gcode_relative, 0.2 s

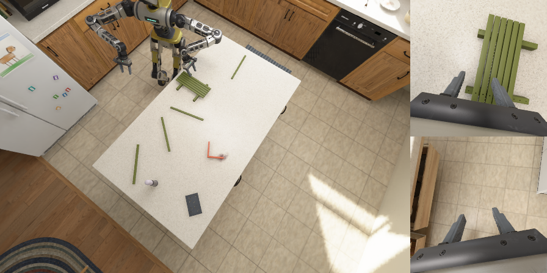R 462 -170 93, 41 0 -91, 0 -100 0, 60. L 301 379 95, 14 38 -91, 94 -35 -1, 60. Base. Camera 1233 705 1364, -30 -5 -95, -27 96 4

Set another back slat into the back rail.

T2 G91 G1 X-7.4 Y19.0 Z0.0 A-0.4 B0.3 C5.0 S59.6
